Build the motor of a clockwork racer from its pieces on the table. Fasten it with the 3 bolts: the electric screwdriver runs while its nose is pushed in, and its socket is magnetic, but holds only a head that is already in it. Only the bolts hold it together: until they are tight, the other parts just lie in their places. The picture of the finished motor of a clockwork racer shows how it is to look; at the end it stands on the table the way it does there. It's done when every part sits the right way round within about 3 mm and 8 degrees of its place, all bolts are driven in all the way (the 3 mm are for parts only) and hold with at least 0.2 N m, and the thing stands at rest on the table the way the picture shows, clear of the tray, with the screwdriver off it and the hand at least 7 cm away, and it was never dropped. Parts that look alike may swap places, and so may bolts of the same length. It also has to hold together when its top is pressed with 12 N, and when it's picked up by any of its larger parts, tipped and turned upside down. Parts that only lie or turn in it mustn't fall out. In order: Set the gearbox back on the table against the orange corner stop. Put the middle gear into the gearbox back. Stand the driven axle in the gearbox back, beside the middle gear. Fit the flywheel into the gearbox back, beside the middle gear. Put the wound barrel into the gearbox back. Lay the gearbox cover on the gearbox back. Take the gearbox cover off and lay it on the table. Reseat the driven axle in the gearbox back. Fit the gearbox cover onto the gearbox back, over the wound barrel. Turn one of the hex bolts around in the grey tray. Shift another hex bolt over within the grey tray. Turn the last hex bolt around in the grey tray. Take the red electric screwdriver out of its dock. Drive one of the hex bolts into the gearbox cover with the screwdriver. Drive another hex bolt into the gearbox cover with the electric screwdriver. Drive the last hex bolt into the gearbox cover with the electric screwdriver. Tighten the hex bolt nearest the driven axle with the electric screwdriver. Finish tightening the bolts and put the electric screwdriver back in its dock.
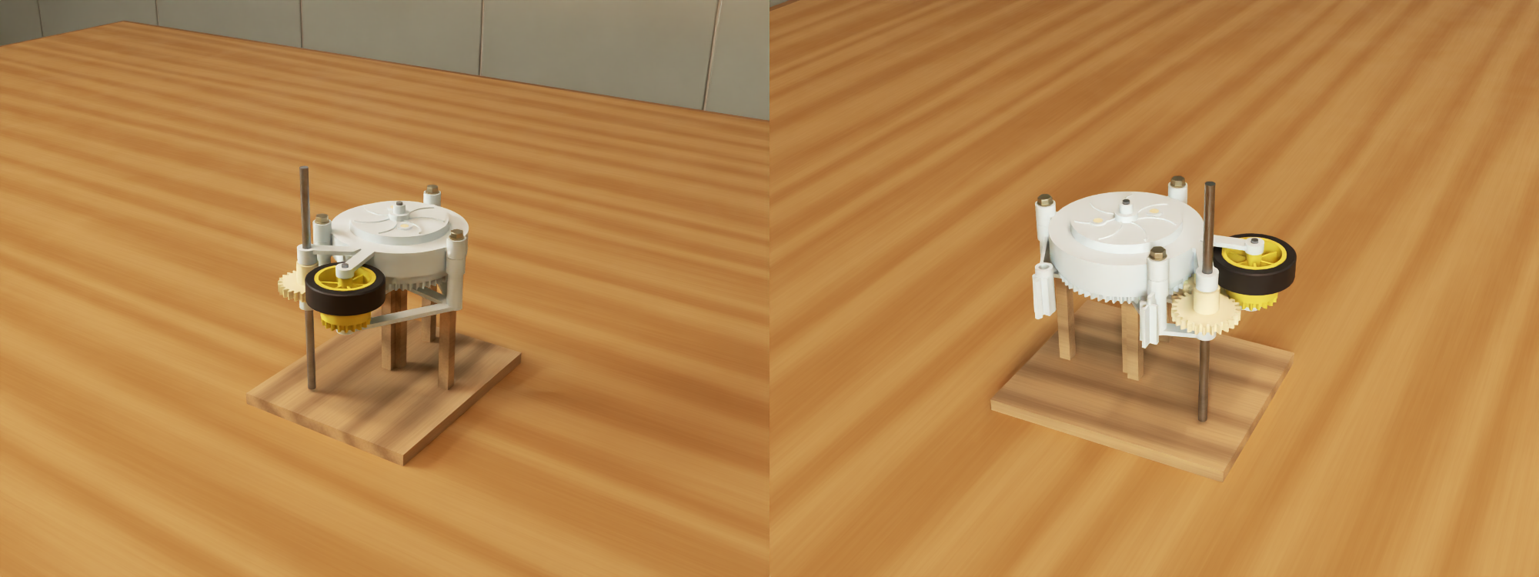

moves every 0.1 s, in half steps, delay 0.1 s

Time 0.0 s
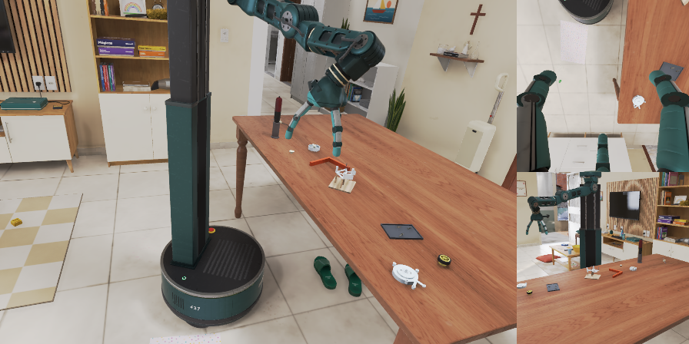C526 R548573455500600500598500480148t500416653i573542653m427542653e530505506

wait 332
R502500500
R506502499498502500500
R512506497494504497500e503512506
R523512497491508495500
R531516498487510492500
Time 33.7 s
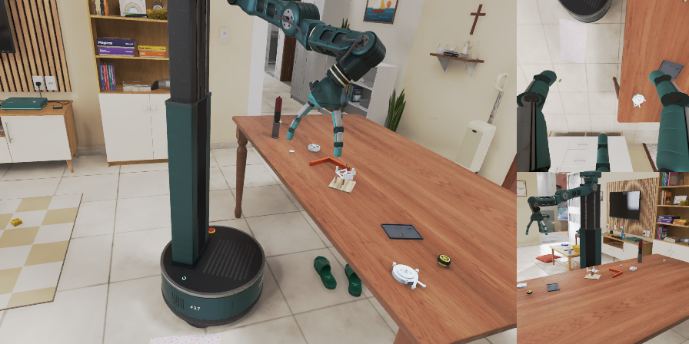C526 R548573454500600499598499479148t500416653i573542653m427542653e530505506

R539518495483514492500
R545522495481518490500
R553520496477520487500
R557524499476522485500
R562526502476526481500
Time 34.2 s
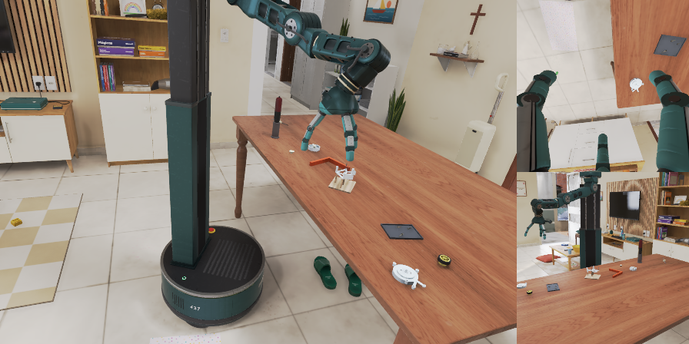C526 R560579453508598481593486466148t500416653i573542653m427542653e533511510

R566524508476530479500
R565522512477534477500
R564524518477538473500
R563522526479542471500
R560522536483546472500
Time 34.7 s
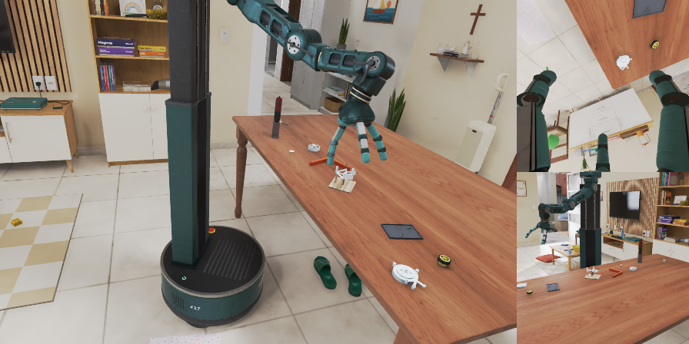C526 R578585454517588456574459446148t500416653i573542653m427542653e537522519

R555522543488548470500
R552524553492548469500
R545524560496550467500
R538524569500552468500
R531526578506554468500
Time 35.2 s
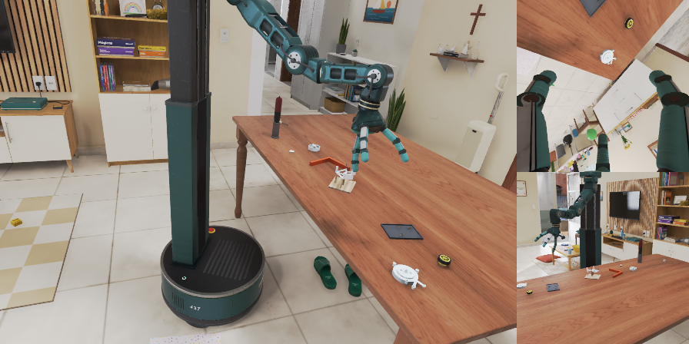C526 R593591467515578439529437428148t500416653i573542653m427542653e539534532

R526528586512552471500
R521530593516552472500
R516530599521550474500
R511528604525548477500
R509526606527546481500
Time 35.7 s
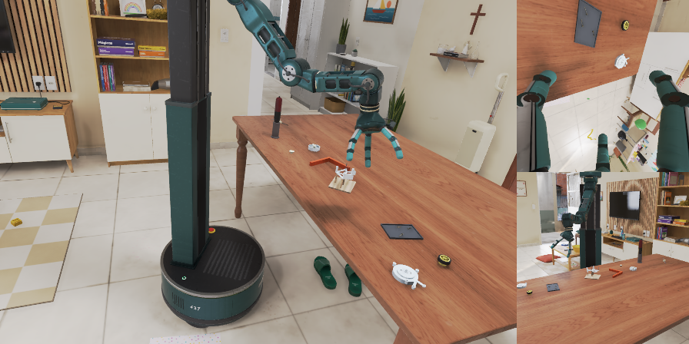C526 R600599491506582443474446420148t500416653i573542653m427542653e536546545

R505524605530544484500
R503522605532540486500
R501518603532536488500
R498514598531534490500
R497508592529530493500
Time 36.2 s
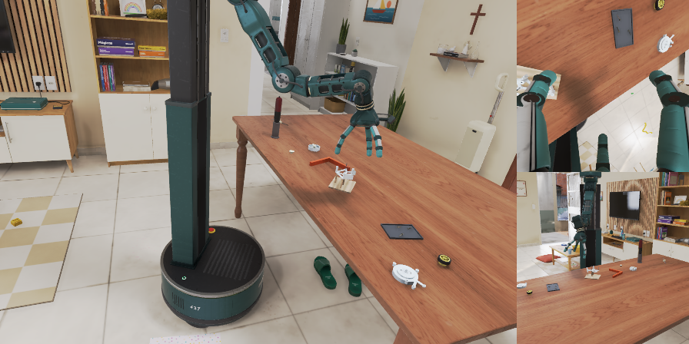C526 R601605518500593464439472426148t500416653i573542653m427542653e530554555

R496506584529526495500
R495504574527522495500
R494502566523518497500
R495500554518514498500
R497498542516510500500
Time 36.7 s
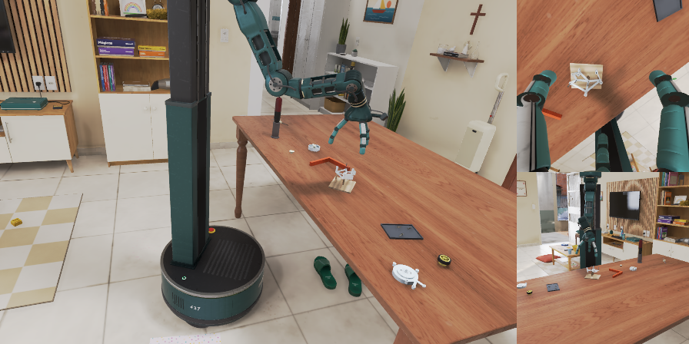C526 R600607544500600491419495441148t500416653i573542653m427542653e524559561

R497498528512506499500
R498500514506504501500
R500500504502502500500
hold
R500500500
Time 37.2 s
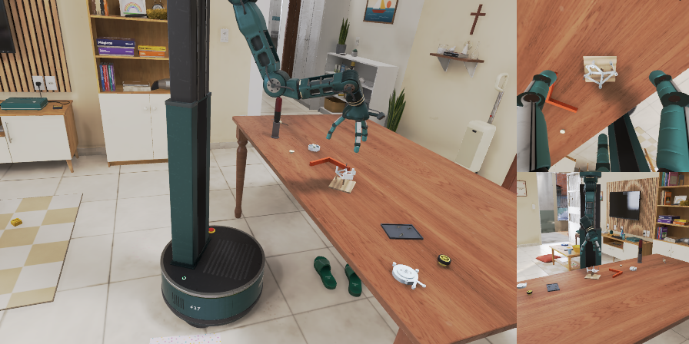C526 R599607551500600500416500446148t500416653i573542653m427542653e523560563

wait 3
R500500502
B500500499
R500500502 B501500497
R498500502 B501500496
R500500504500498500500 B501500495
R499500508 B501500495
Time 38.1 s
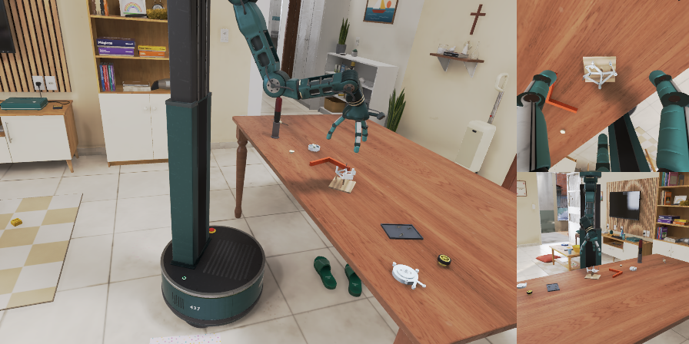C526 R599607550500600500416500446148t500416653i573542653m427542653e523560563

R499500510500498500500 B502500494
R497500510500498500500 B502500493
R499500510500498500500 B502500492
R499500512500498500500 B502500491
R499500514500496500500 B502500490
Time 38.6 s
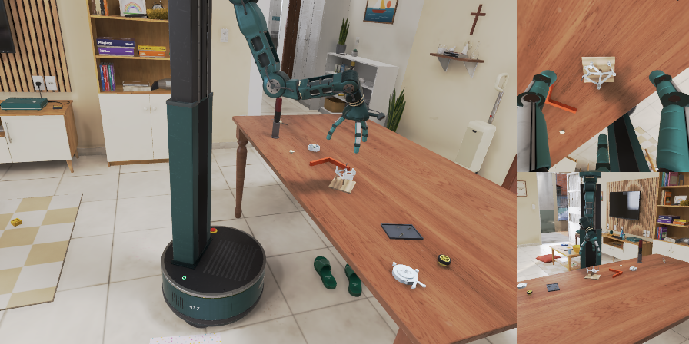C526 R599607550500600500415500447148t500416653i573542653m427542653e523560562

R498500518 B502500489
R498500520500496500500 B503500489
R498500522500496500500 B503500488
R501500522500496500500 B503500487
R499500524500496500500 B503500486
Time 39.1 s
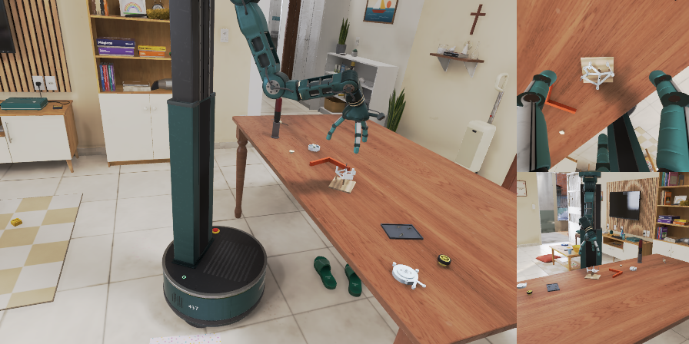C526 R599607549500600500415500447148t500416653i573542653m427542653e523561562

R497500526500494500500 B504500486
R497500526502494500500 B504500485
R499500528502494500500 B504500484
R500500528500494500500 B504500483
R498500530500494500500 B504500483
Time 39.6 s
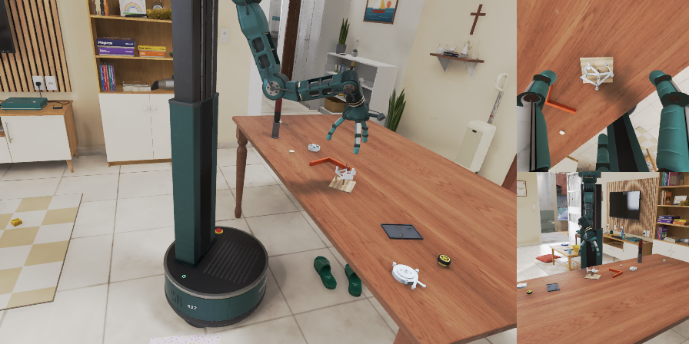C526 R599607548500600500415500448148t500416653i573542653m427542653e522562560

R499500532500494500500 B504500482
R497500534500494500500 B504500482
R498500536500492500500 B505500481
R498500536500492500500 B505500480
R499500536500492500500 B505500479
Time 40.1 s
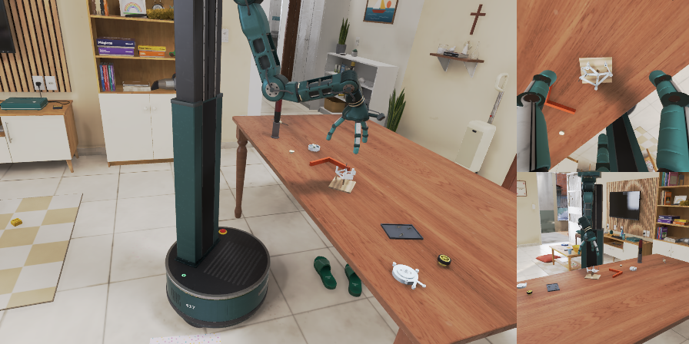C526 R598607548500600500415500448148t500416653i573542653m427542653e522563560

R499500536500492500500 B505500479
R498500540500492500500 B505500479
R499500542502492500500 B505500478
R500500542502492500500 B506500478
R499500543500492500500 B506500477
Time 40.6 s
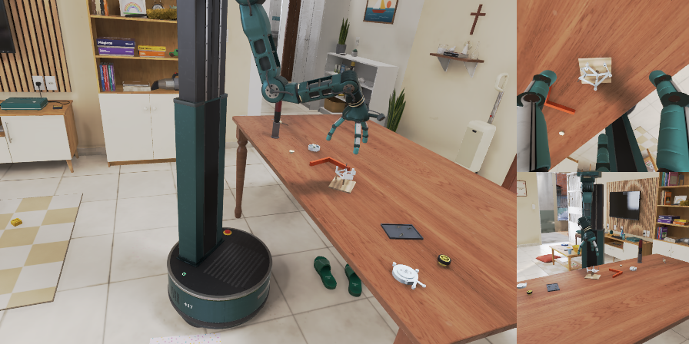C526 R598607547500600500414500449148t500416653i573542653m427542653e522564558

R499500543500492500500 B506500477
R498500543500490500500 B505500477
R497500546500490500500 B505500476
R498500546500490500500 B506500476
R499498546502492500500 B506500476
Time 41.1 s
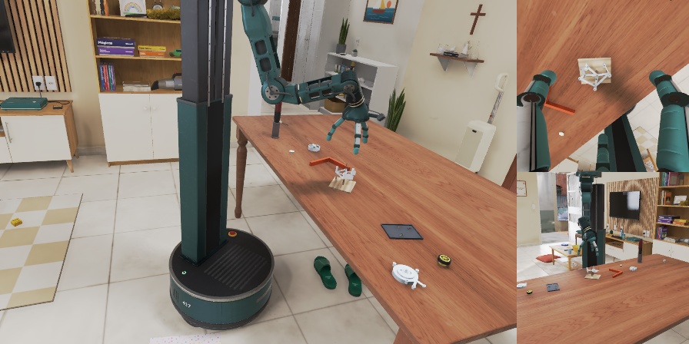C526 R598607547500600499414500449148t500416653i573542653m427542653e521565557

R500500546502492501500 B506500475
R499502546501490502500 B506500475
R498500547500490500500 B506500475
R499500549500490500500 B506500475
R498500549500490500500 B506500475
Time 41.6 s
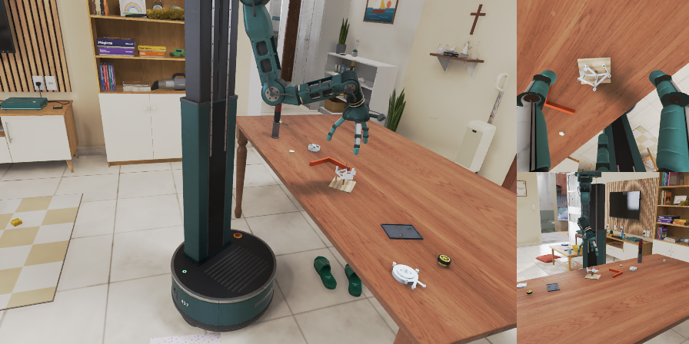C526 R598607546500600500414500449148t500416653i573542653m427542653e521565554

R499500549502490499500 B506500475
R500500549502490499500 B506500475
R499500548500490500500 B507500475
R498500549500490500500 B507500475
R499500549500490500500 B506500475
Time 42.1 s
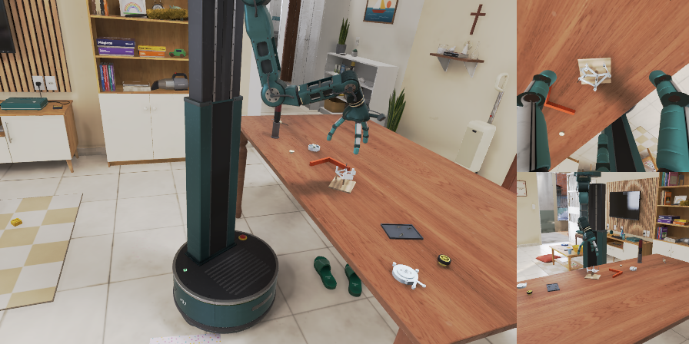C526 R598607547500600500414500449148t500416653i573542653m427542653e521566552

R499500547500490500500 B506500475
R500498547502490499500 B506500475
R500498547502490499500 B506500475
R500500548500490500500 B506500475
R499500549501490502500 B506500476
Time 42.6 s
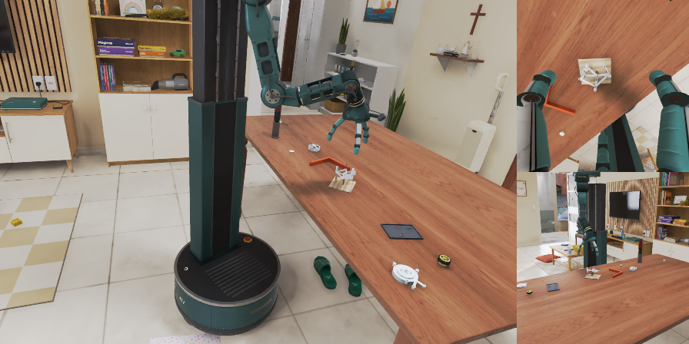C526 R599607547500600500414500449148t500416653i573542653m427542653e521566549

R499500548501490502500 B506500477
R500500548502490499500 B506500477
R499500546502490499500 B505500477
R499500544500492500500 B505500477
R499500543500492500500 B505500478
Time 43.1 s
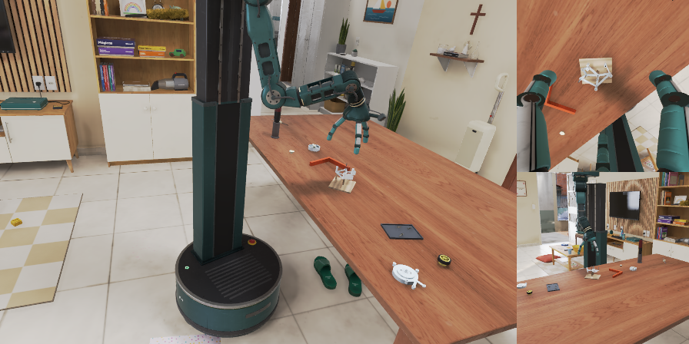C526 R599607547500600500414500449148t500416653i573542653m427542653e521567547

R498500544500490500500 B506500478
R498500544500490500500 B506500478
R500500541500492500500 B505500479
R499500540502492499500 B505500480
R498500541502492499500 B505500480
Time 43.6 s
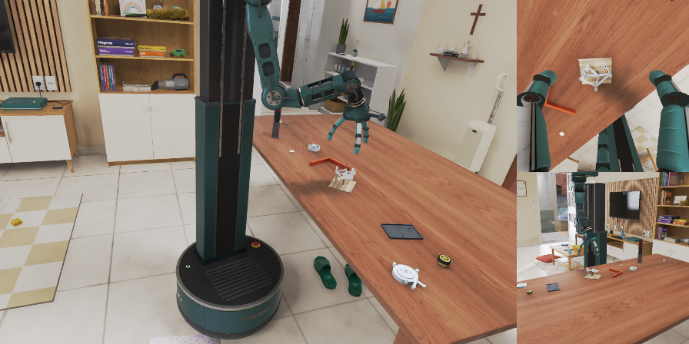C526 R599607547500600499414499449148t500416653i573542653m427542653e520567545

R500500540501492502500 B505500481
R501500537501492501500 B504500481
R500498538500492500500 B504500482
R499500537500492500500 B504500483
R498500535500492500500 B504500484
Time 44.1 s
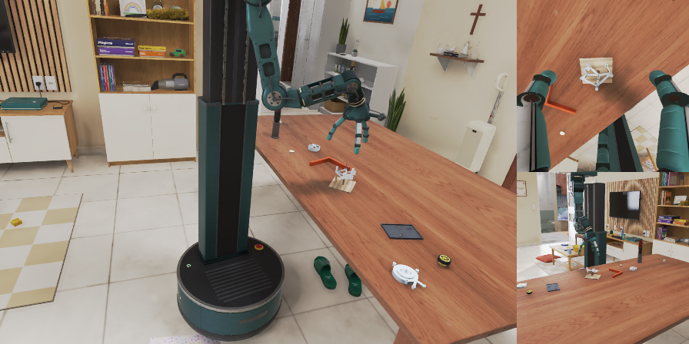C526 R599607548499600500414499448148t500416653i573542653m427542653e521567543

R499500533501494499500 B504500484
R501500531501494499500 B504500484
R499500530500494500500 B504500485
R498500528500494500500 B503500486
R499500528500494500500 B503500488
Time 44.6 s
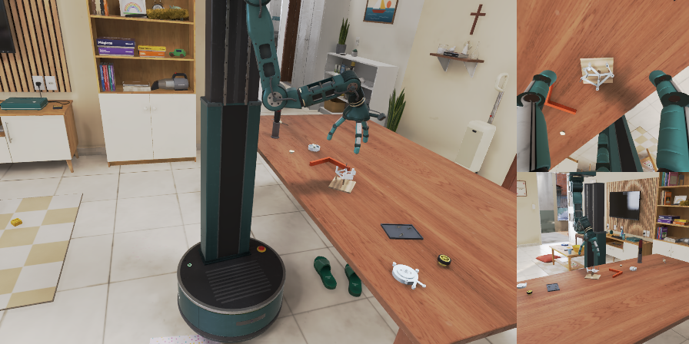C526 R599607548500600500415500448148t500416653i573542653m427542653e520567541

R500500527500494500500 B503500488
R499498526500494500500 B503500489
R499500523502494501500 B503500490
R500500521 B502500491
R500500518500496500500 B502500491
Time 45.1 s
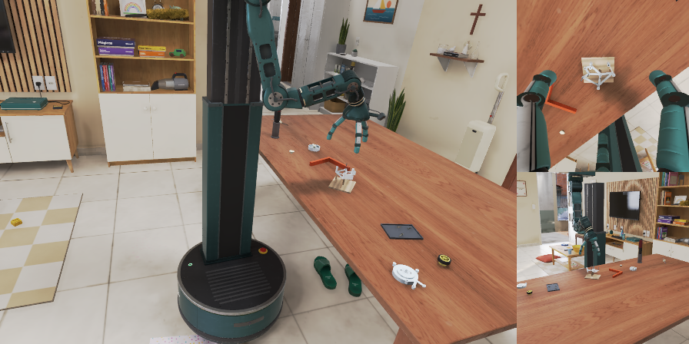C526 R599607549499600500415500447148t500416653i573542653m427542653e521567540

R499500517 B502500492
R499500517500496500500 B502500493
R499500514 B501500494
R500500513500498500500 B501500495
R500500510500498500500 B501500496
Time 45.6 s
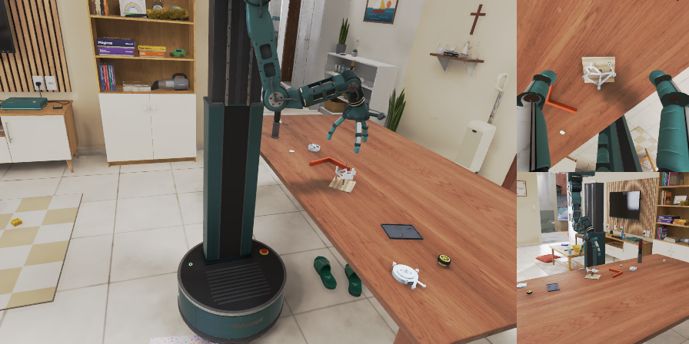C526 R599607550499600500415499447148t500416653i573542653m427542653e521566539

R500500510 B501500497
R500500507501498498500 B501500497
R501500506
R499500504500498500500
R499498504
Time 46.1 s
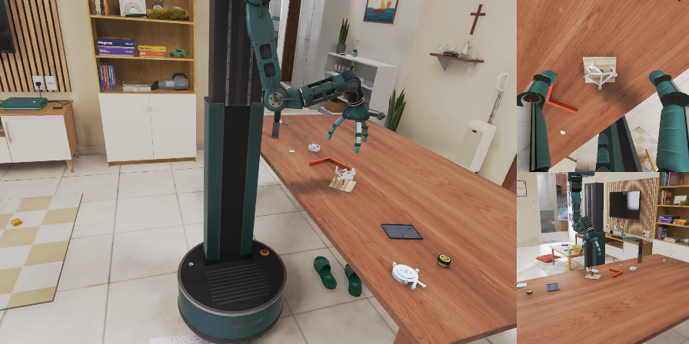C526 R599607551500600500416500446148t500416653i573542653m427542653e521567539

R500498503
R502500501
hold
R500500500
hold
hold
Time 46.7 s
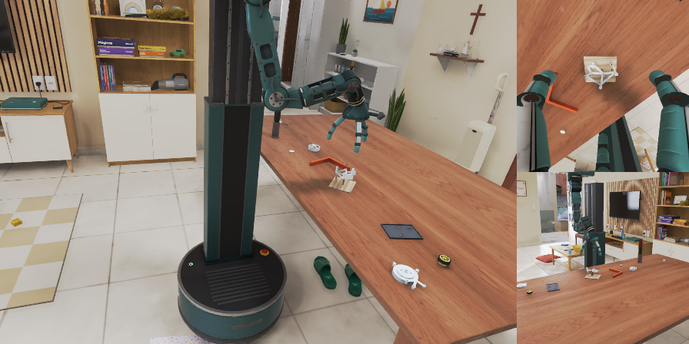C526 R599607551500600500416500446148t500416653i573542653m427542653e521566539

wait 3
E506499
E526494
E558486
E591477
E618471
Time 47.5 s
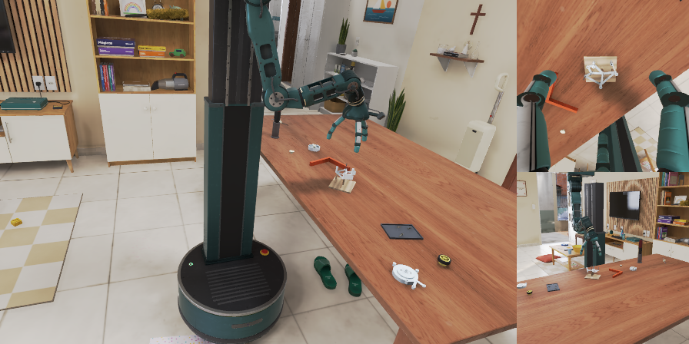C526 R599607551500600500416500446148t500416653i573542653m427542653e521566539

E633467
E635467
E622470
E596477
E561486
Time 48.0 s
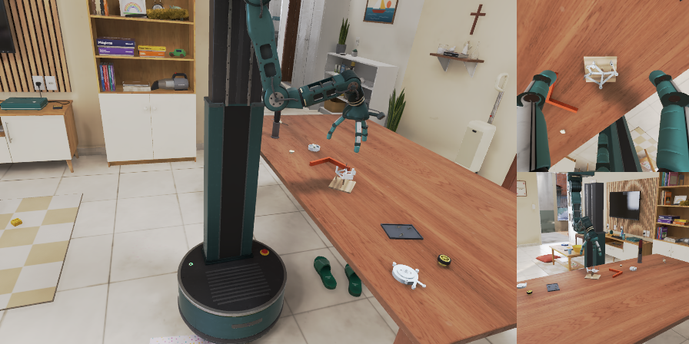C526 R599607551500600500416500446148t500416653i573542653m427542653e521566539

hold
hold
hold
hold
hold
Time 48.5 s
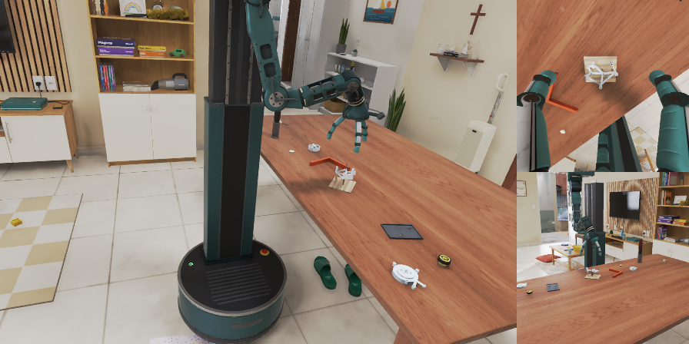C526 R599607551500600500416500446148t500416653i573542653m427542653e521566539

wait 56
R500504500t500504500i496498500m504498500
R502516498t500510500i492495500m509495500
R502526498t500512500i490494500m510494500
R502530498t500510500i491495500m509495500
R500530498t500507500i491495500m509495500
R500530498t500505500i491495500m509495500
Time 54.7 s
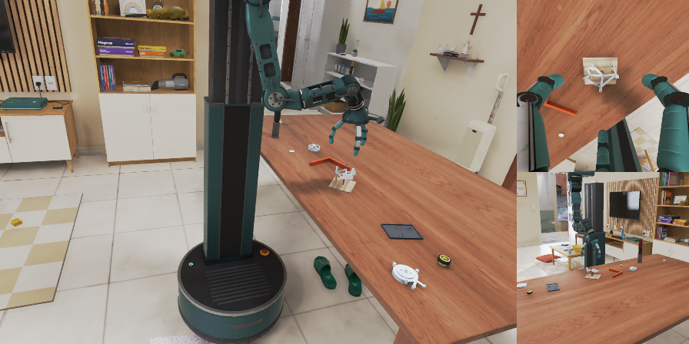C526 R600612551500600500416500446127t500428653i562536653m438536653e520567539

R502530500t500505500i491495500m509495500
R502530500t500506500i491495500m509495500
R502530498t500507500i490494500m510494500
R502530496t500508500i490494500m510494500
R502530496t500508500i490494500m510494500
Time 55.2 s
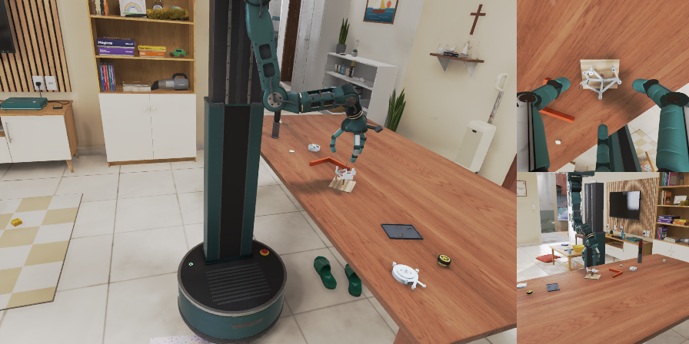C526 R600620551500600500416500446101t500437653i549529653m451528653e520567539

R502530498t500508500i490494500m510494500
R502532500t500508500i490494500m510494500
R502536500t500508500i489494500m511494500
R502536500t500510500i489494500m511494500
R500534498t500512500i489494500m511494500
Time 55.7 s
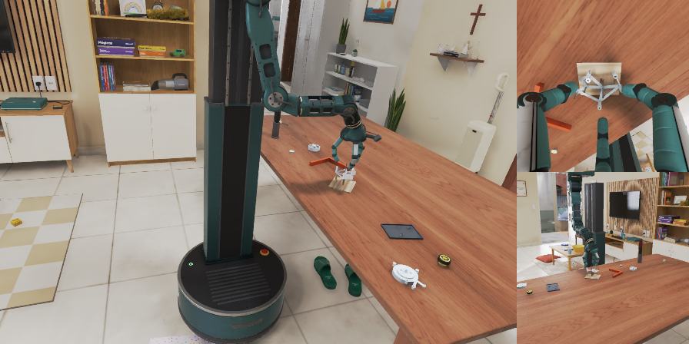C526 R601629550500600500416500446070t500449653i535520653m466520653e520567539

R500526498t500512500i489494500m511494500
R500512500t500513500i495497500m505497500
Rt500513499i494497499m506497499
Rt500513499
Rt500502499i495497499m505497499
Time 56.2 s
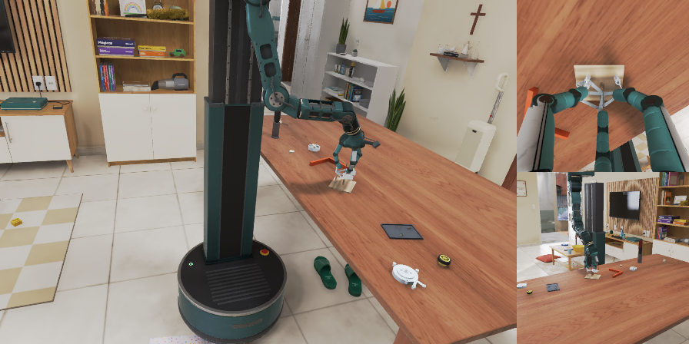C526 R601634550500600500416500446039t500467653i523513653m478513653e521566539

Rt500505498i489494496m511494496
Rt500510496i482490492m518490492
Rt500516494i479488488m521488488
Rt500513495i484491491m516491491
Rt500509497i490494495m510494495
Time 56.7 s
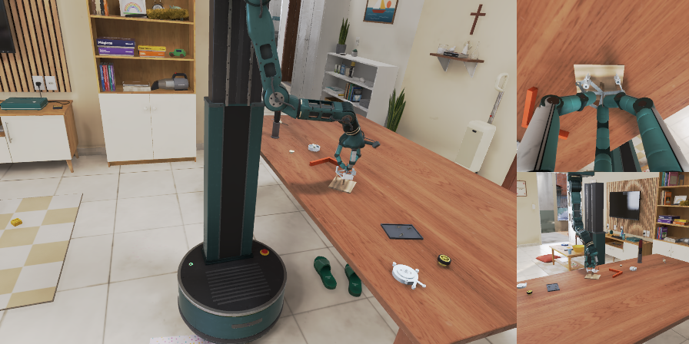C526 R601635550500600500416500446004t500482649i506503646m494503646e521566539

Ri489494494m511494494
Rt500504499i488493493m511493493
Rt500505498i487493492m512493492
Rm513493492
Rt500505498i487492492
Rt500505498
Rt500506497i487493492m513492491
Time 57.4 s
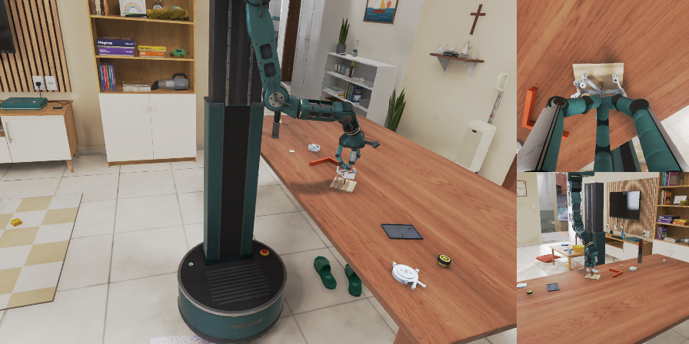C526 R601634550500600500416500446000t500488648i504502647m496502648e521566539

Rt500507497
hold
Ri487492492
Rm514492491
Ri486492491m514492490
Rt500508497
Rm515492490
Rt500508496
Ri485491490
R500492502t500509495m515491489
R500482502
R500476504500496500500
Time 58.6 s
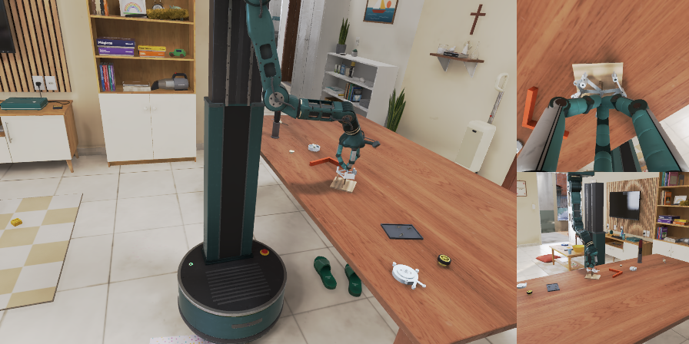C526 R601634550500600500416500446000t500489649i504502648m496502649e521566539

R500476508500492500500m516491489
R499480518500486500500
R498488526500478500500
R498492534500470500500m516491488
R499494540500466500500i484491489
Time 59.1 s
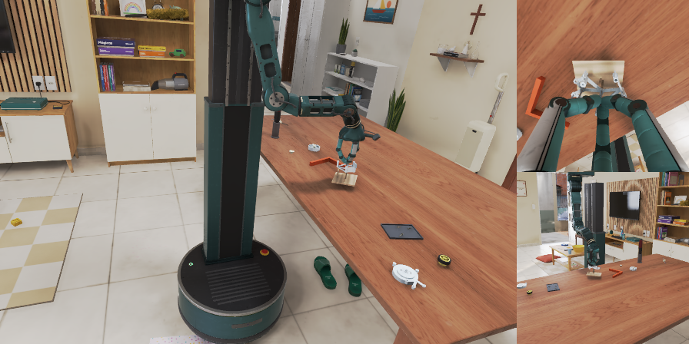C526 R601629554500600500422500437000t500489649i504502649m496502650e521566539

R499492544500464502500
R499492544500464502500
R499492544502464500500
R497494544502462500500
R497494544502462500500
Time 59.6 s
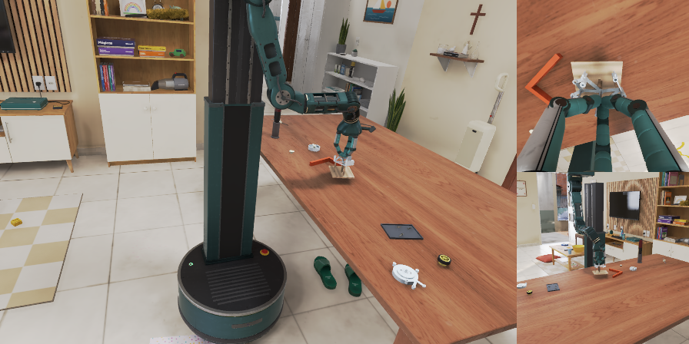C526 R601627564499600499445499417000t500489649i504502649m496502650e526565542

R497492544500464500500
R497492546500464500500
R497492544500464500500
R497494542502464500500
R497494542502464500500
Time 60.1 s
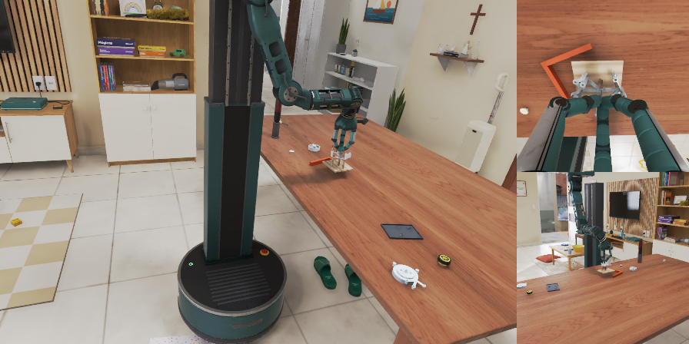C526 R600625577500600499477499403000t500489649i504502649m496502650e532562546

R498496538500468502500
R498498532500474502500
R499506522500482500500
R497514514502488500500
R498512506502494500500
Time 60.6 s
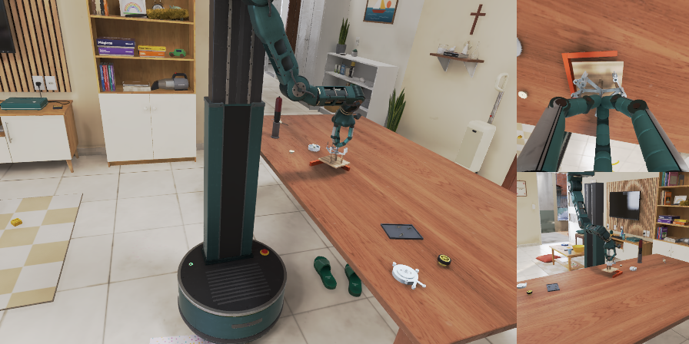C526 R599625587500600499508499400000t500489649i504502649m496502650e538559550

hold
hold
hold
R500500500
hold
